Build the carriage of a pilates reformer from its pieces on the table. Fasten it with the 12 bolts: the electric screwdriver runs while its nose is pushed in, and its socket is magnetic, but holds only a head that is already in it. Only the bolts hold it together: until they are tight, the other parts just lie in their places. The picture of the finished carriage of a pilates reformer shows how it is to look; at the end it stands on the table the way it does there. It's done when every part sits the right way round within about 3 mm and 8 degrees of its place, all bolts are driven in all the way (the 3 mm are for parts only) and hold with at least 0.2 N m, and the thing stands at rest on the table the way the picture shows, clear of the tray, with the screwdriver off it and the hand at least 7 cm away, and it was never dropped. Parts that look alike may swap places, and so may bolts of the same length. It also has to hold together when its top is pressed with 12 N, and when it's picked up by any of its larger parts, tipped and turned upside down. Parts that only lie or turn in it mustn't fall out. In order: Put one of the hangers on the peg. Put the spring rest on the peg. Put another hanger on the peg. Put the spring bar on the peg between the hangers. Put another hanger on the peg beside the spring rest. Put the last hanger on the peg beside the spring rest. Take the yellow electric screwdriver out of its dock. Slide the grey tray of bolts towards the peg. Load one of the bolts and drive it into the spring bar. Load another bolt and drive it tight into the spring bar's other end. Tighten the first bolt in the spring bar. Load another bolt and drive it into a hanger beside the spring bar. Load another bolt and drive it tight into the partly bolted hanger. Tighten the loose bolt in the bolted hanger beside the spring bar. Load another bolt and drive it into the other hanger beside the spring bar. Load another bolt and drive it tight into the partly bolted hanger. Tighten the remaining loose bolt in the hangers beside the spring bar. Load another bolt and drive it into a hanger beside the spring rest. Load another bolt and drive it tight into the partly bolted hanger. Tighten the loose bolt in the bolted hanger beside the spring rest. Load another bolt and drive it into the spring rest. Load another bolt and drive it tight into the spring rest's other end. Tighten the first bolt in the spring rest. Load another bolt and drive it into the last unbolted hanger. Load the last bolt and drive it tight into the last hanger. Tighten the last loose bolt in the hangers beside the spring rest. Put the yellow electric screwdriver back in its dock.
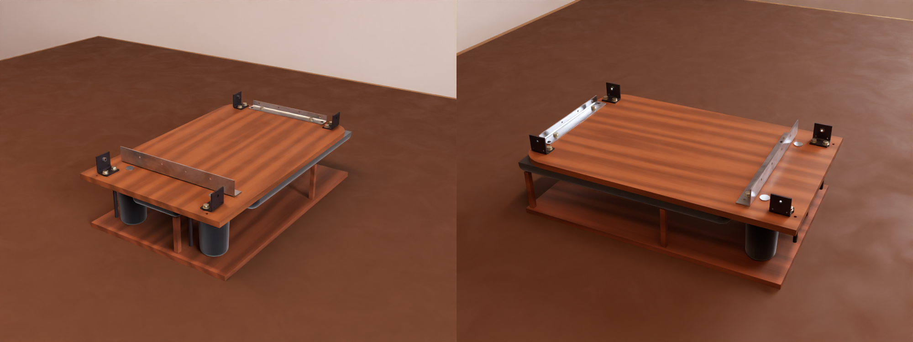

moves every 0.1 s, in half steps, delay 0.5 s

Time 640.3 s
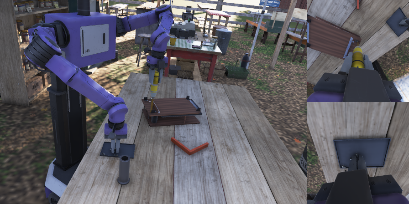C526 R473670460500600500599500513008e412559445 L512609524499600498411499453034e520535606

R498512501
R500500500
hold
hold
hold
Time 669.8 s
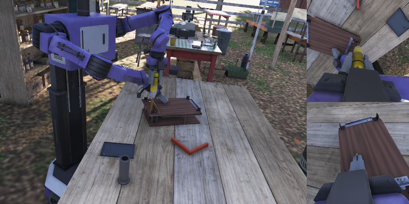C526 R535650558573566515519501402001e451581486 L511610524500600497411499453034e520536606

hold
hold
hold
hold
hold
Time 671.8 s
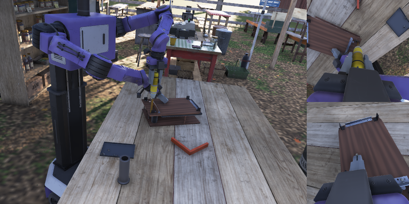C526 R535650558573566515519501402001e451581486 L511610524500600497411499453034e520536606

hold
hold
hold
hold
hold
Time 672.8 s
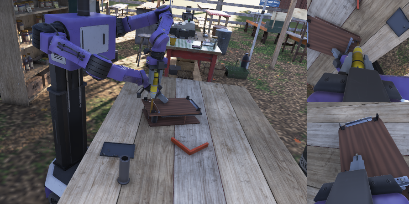C526 R535650558573566515519501402001e451581486 L511610524500600497411499453034e520536606

L500498500
L500492500
L500484500
L501480502
L506478505
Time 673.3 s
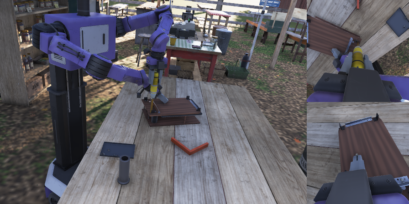C526 R535650558573566515519501402001e451581486 L511610524500600497411499453034e520536606

L513484508
L518494507
L518500501
L512502499
hold
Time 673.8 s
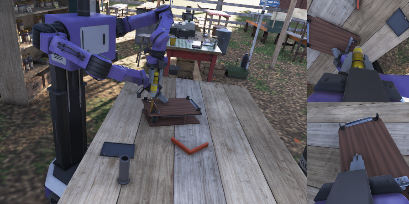C526 R535650558573567515519502402001e451581485 L512608524499600498412499453034e519534606

hold
hold
hold
hold
hold
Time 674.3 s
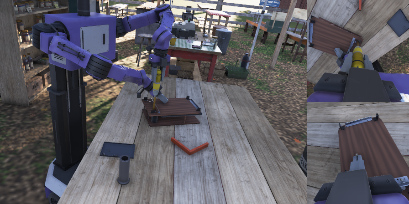C526 R535650557573567515519501402001e451581485 L515606525500600498411499453034e519534607

hold
hold
hold
hold
hold
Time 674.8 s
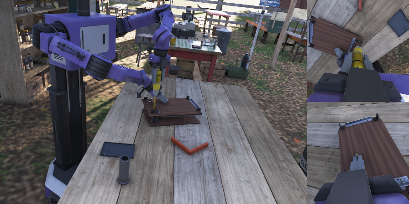C526 R535650557573567515519501402001e451581486 L515607525500600498411499454034e519534607

hold
hold
hold
hold
hold
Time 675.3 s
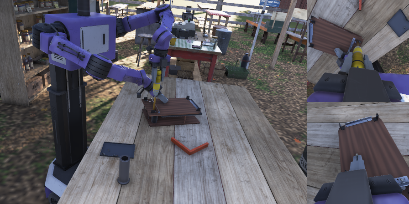C526 R535650557573567515519501402001e451581486 L515607525500600498411499454034e519534607

hold
hold
hold
hold
hold
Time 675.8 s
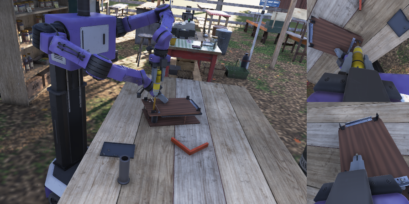C526 R535650557573567515519501402001e451581486 L515607525500600498411499453034e519534607

hold
hold
L500500500
L500506497
L500508497
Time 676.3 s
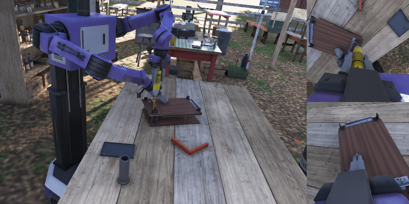C526 R535650557573567515519501402001e451581486 L515607525500600498411499453034e519534607

L500508497
L502504499
hold
hold
hold
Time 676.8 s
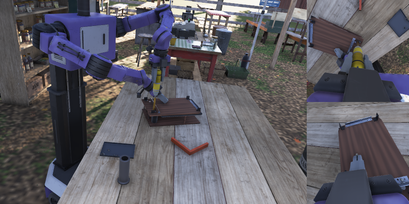C526 R535650557573567515519501402001e451581486 L515607525500600498411499454034e519534607

hold
hold
L500498500e503506500
L500502500
L500508500
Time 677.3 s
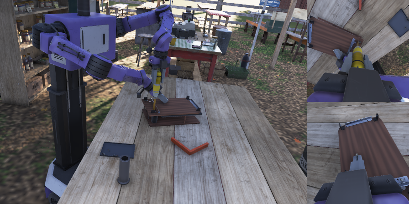C526 R535650557573567515519501402001e451581486 L515608525500600498411499453034e520535607

L500514500
L500518500
L500516500
L500514500
hold
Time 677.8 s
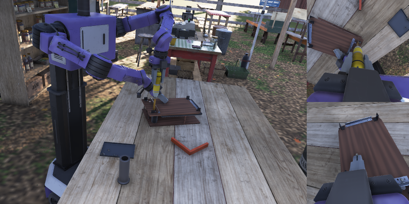C526 R535650557573567515519501402001e451581486 L515608525500600498411499454034e520536607

L500512500500500500500
hold
hold
L500512500
hold
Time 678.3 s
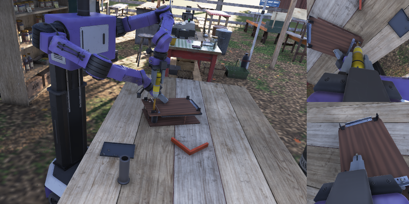C526 R535650557573566515519501402001e451581486 L515610525500600498412499453034e520536606

hold
hold
hold
hold
hold
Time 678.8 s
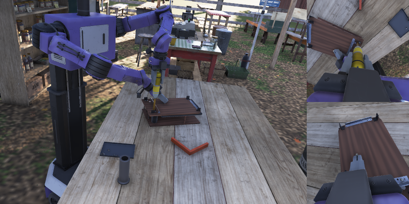C526 R535650557573566515519501402001e451581486 L515610525500600498412499453034e520536606

hold
hold
hold
hold
hold
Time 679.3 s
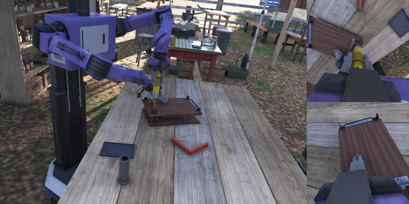C526 R535650557573566515519501402001e451581486 L515610525500600498412499453034e520536606

hold
hold
hold
hold
hold
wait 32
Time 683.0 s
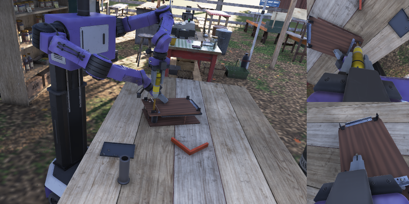C526 R535650557573566515519501402001e451581486 L514610525500600498412499453034e520536606

hold
hold
hold
hold
hold
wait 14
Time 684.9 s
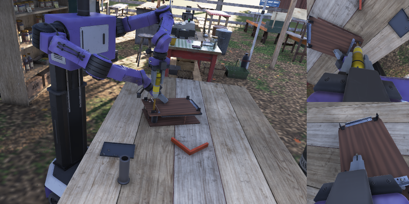C526 R535650557573566515519501402001e451581486 L514610525500600498412499453034e520536606

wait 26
L500506500
L500498500
L500488500
L500480500
L503468500
L513446500500500503500e496486508
L533438500499500506500
L564440502498500511500
L589446506496500515500
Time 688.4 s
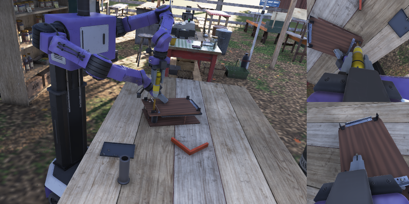C526 R535650557573567515519501402001e451581486 L514609525500600498412499453034e520535606

L604450512496500518500e508516507
L607454520494500519500
L608460527496500521500
L605468536495500524500
L599482548495500524500
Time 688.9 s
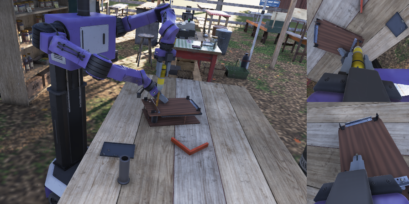C526 R535650557573566515519501402001e451581486 L521598525495600498412495454034e519533608

L590498563495500526500e512536499
L576516575495498526500
L561530584495498526500
L544542592495500524500
L529550598495500524500
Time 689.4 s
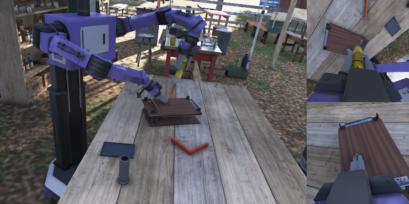C526 R535650557573567515519501402001e451581486 L545589530478597494414478454034e521537608

L518556601497500522500
L506556588497500520500e506538555
L494554559498500514500
L486544528
L485534506
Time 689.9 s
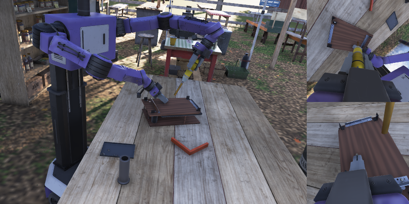C526 R535650557573567515519501402001e451581485 L560594548459591490420459455034e523545611

L489522498
L489516496
R499502498 L493510498
hold
hold
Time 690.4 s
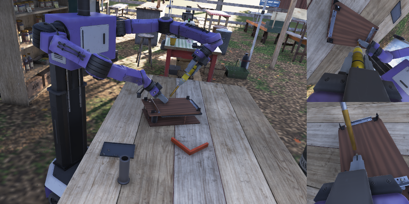C526 R535650557573567515519501402001e451581486 L560606563449585488426450456034e525552622

hold
hold
hold
hold
hold
hold
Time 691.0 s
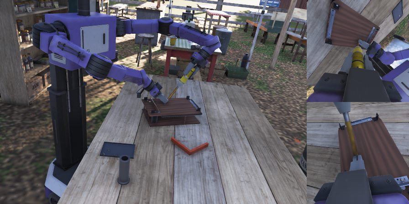C526 R535650557573567515519501402001e451581486 L558609562449585488426450456034e525553624

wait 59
L499500498
L499498496
L497498492
L497496492
L495498494
L495502496
L494508499
L493510500
L493512500
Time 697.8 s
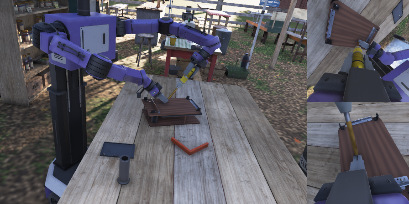C526 R535650557573567515519501402001e451581486 L558608562450586488426450456034e525553623

hold
L497506500
R502498499 L499500498
R504496499 L502496499
hold
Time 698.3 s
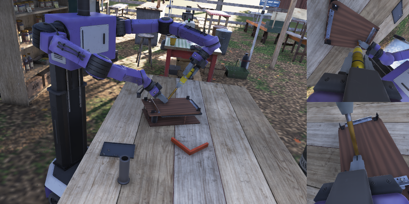C526 R535650557573567514519501402001e451581486 L557609561450586488425450456034e525553623

hold
R500496500
hold
hold
hold
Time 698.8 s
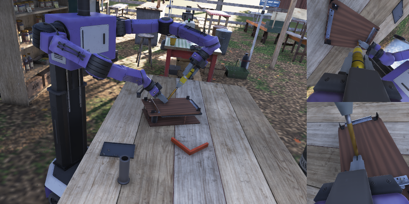C526 R535650557573567515518501402001e451580485 L558609561450586489425450456034e525553624

hold
hold
hold
hold
hold
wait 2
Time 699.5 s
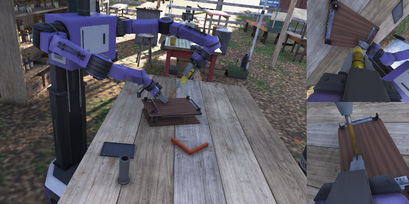C526 R535650557573567515518501402001e451580486 L558609561450586488425450456034e525553623

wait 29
R500500500500500500514
R500500500500500500512
hold
hold
R497498500 L501494502
R494494499 L504488502
R488482497 L510478500
R476470495 L517468500
R466460485500504500500 L524464492501500494500
R463456470502508503500 L532466479502500483500
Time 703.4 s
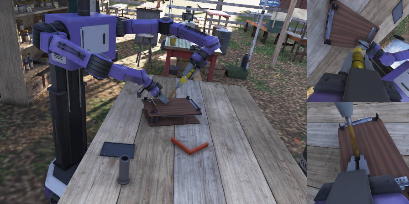C526 R535650557573567515518501402013e451580486 L557609561449585488426450456034e525553624

R456460448503516508500e476478445 L535474464506500471500
R448472421504524512500 L538482451507500462500
R440484400505530516503 L539486446507500460500
R437490392506532518500 L539486446509500458500
R436494391506532518496e446482431 L539486446509500458500e496486465
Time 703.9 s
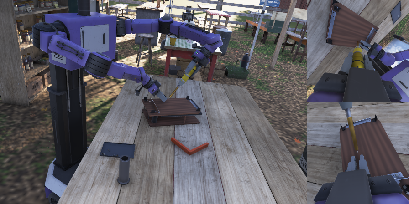C526 R532646556573567514518501402013e450578482 L560605561450586488425450456034e525551621

R435496394506534518500 L538486447506502458500
R435500394506534518500 L534496452505502464500
R437504392506534518500e437484442 L527510462504500472500
R437510392506534518500 L518524477502500483500
R437512392506534518500 L509530488501500492500
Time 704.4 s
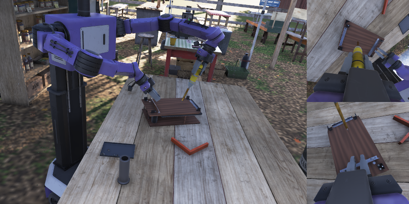C526 R520640540568573505501506400016e442572468 L569601551474596493415474454034e524547613

R435516394506534518503e431490454 L505528496
R435520396506534518500 L501520502e500512497
R433526398506534518495 L500512500
R435528396506534518500e427496470
R433534398506532518500
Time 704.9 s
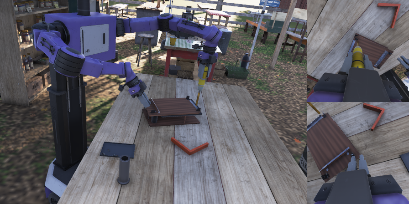C526 R506640516558581493475509404012e428569454 L576602542499600498411498454034e523546607

R434536399506532518500
R437538402506532518500
R438540404506532518500e439506486
R438544404506532518503 Le500504500
R437548402506530518500e444510492
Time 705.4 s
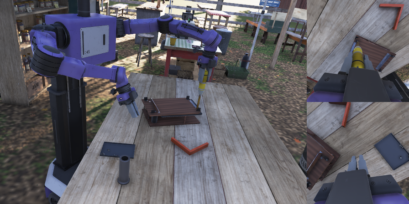C526 R492644493544589484450509414010e412567445 L577607541500600498411499454034e523548606

R444546412504528515497
R453552430504522512500
R469546456502514509500
R483540478501508504500
R494530495
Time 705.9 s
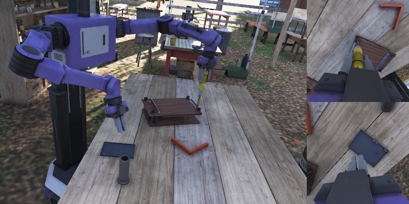C526 R477653471527594481430505429012e397567441 L577607541500600498411499454034e523549606

hold
R500504500
hold
hold
hold
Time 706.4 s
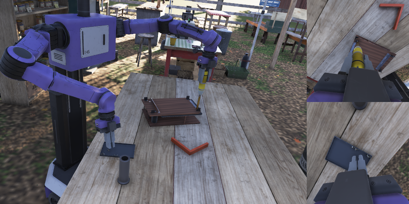C526 R468664457516597480420501440007e392569441 L577607541500600498411499454034e523549606

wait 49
L498498501
L500500503
L500502503
L501504502
hold
hold
hold
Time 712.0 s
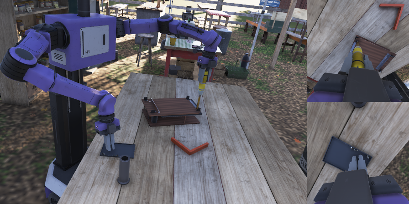C526 R468666457516597480419501441007e392570441 L577607541500600498411499454034e523549606

hold
hold
hold
hold
hold
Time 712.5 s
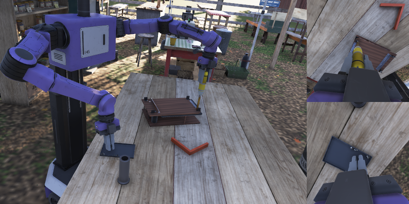C526 R468666457516597480419501441007e392570441 L577608542500600498411499454034e524549606

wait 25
L502500503
hold
hold
L501502502
L500506500
L500508500
L500510500
L500510500
L500510500
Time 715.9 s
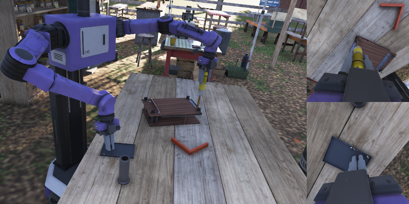C526 R468666457516597480419501441007e392570441 L577608542500600497411498454034e524549606

hold
hold
hold
hold
hold
hold
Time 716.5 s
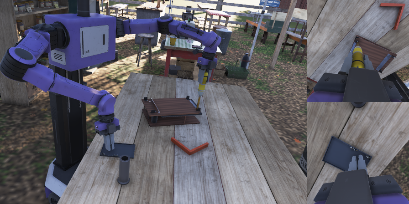C526 R468666457516597480419501441007e392570441 L577609542500600498411499454034e524549606

hold
hold
hold
hold
hold
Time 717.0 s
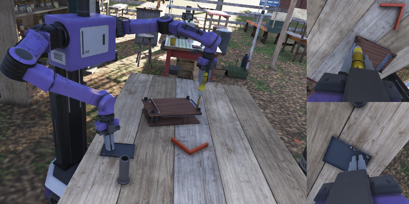C526 R468666457516597480419501441007e392570441 L577609542500600498411499454034e524549606

L500502500
L500498500
hold
L500500500
hold
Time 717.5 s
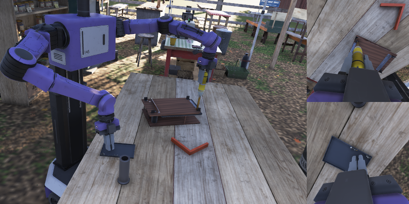C526 R468666457516597480419501441007e392570441 L577609542500600498411499454034e524549606

hold
hold
hold
hold
hold
hold
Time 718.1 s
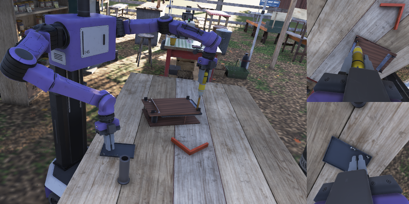C526 R468666457516597480419501441007e392570441 L577609542500600498411499454034e524549606

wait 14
R500492500
R500484500
R500478500506500505500
R500480500514500512500
R500486500523500518500e506496501
R501488502530500523500 L500500500
R500490503534502525500
R500492503534502525500
